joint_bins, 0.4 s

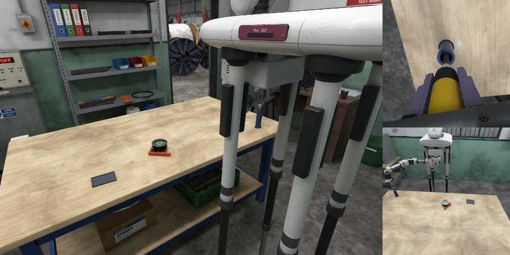R joints 91 93 -94 61 -85 89 -126, 565 -569 193, 0 1 -100, 99 10 0, 33. Torso joints 687. Base. Camera -361 636 678, 75 -50 -42, -56 -83 -2

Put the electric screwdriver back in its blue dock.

128 116 121 127 121 116 128 0 128 128 128 128
